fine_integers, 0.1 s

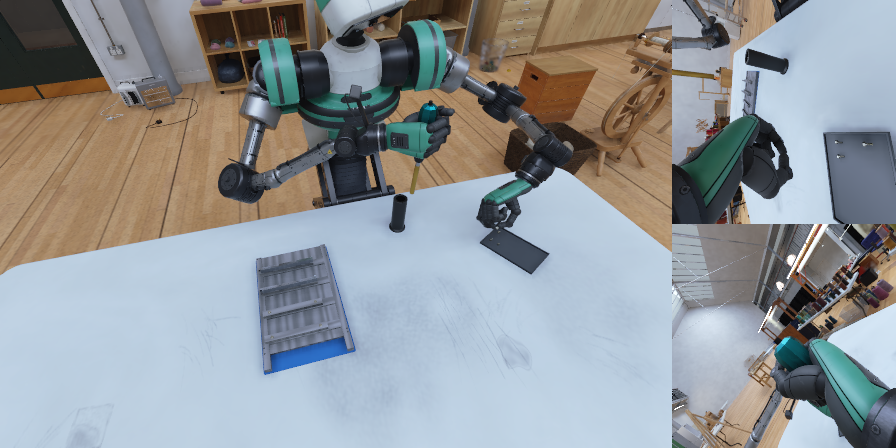R 398 122 367, -26 96 6, 96 25 14, 0, tips 36 64 103, 20 37 72, 5 36 73, -9 31 70, -21 29 68. L 501 260 85, 53 -12 -84, 39 91 11, 0, tips 18 -40 106, 19 -53 108, 7 -44 70, -10 -41 62, -21 -40 56. Base. Camera 958 -240 694, -69 13 -71, 23 97 -5
39758,12236,36677,-8914,-13555,-11477,0,3582,6380,10270,1978,3669,7213,547,3603,7251,-930,3130,7004,-2087,2885,6834,50137,26007,8532,5574,25072,-39,0,1760,-4014,10589,1897,-5324,10768,670,-4352,6969,-1016,-4077,6200,-2114,-3985,5587,0,0,0

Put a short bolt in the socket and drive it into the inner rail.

41686,12376,37817,-9218,-13388,-11956,0,3423,7346,9642,2000,4271,5214,446,4337,4972,-1108,4140,4610,-2197,3813,4451,50729,23805,9864,4574,23593,290,0,1768,-4124,10509,1932,-5173,10678,663,-4367,6931,-1028,-4083,6182,-2112,-3995,5516,-3,2,0
